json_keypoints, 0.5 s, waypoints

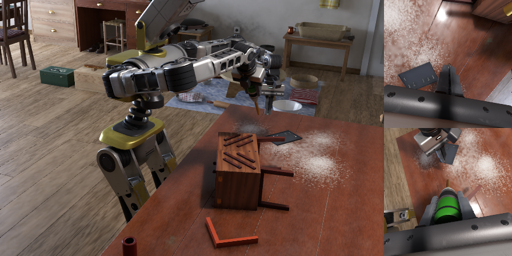R 401 127 326, 0 58 -81, 100 0 0, 37. L 397 320 177, 5 -13 -99, -90 -43 1, 2. Base. Camera 987 -1352 885, -45 79 -41, 86 50 2
{"right": {"points": [400.9, 57.4, 423.7, 372.5, 127.0, 326.0, 429.1, 126.9, 325.9]}, "left": {"points": [391.0, 336.2, 295.4, 387.1, 315.6, 176.8, 406.5, 324.9, 176.5]}, "base": [0.0, 0.0, 0.000]}

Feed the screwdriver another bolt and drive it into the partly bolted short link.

{"right": {"points": [400.3, 56.5, 423.7, 390.2, 126.5, 326.2, 410.2, 126.5, 326.2]}, "left": {"points": [390.8, 338.9, 283.9, 388.7, 265.0, 188.9, 408.5, 267.4, 188.6]}, "base": [-0.1, 0.0, 0.000]}
